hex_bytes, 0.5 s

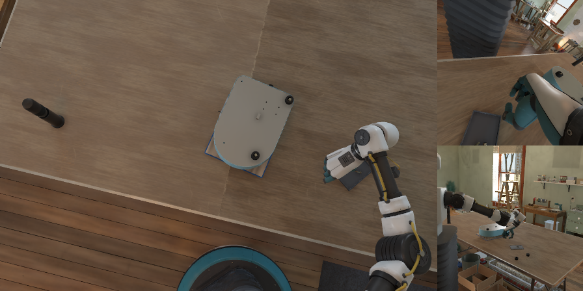R 378 1191 131, 7 98 -16, -90 -1 -44, 6, tips 18 32 107, 18 62 108, 7 43 75, -10 40 66, -21 39 60. Base. Camera 1259, 0 98 19, 100 0 0

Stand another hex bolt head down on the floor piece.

8078007FE800800800EF88008008008008008008008008008008008008008008004D8476939
